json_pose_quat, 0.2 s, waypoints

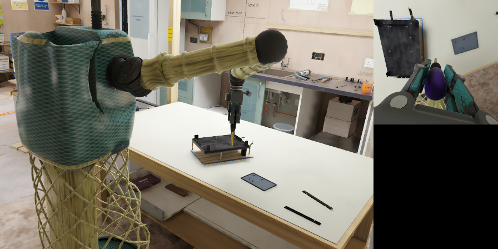R 569 -393 277, 1 -1 -100, -71 -70 0, 32. Base. Camera -808 -1197 800, 73 59 -34, 64 -77 4
{"arm": {"position": [0.569, -0.393, 0.277], "rotation": [0.003, 0.922, -0.387, 0.006], "gripper": 0.032}, "base": [0.000, 0.000, 0.000]}

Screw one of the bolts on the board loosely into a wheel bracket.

{"arm": {"position": [0.560, -0.348, 0.275], "rotation": [-0.003, 0.899, -0.438, 0.006], "gripper": 0.000}}
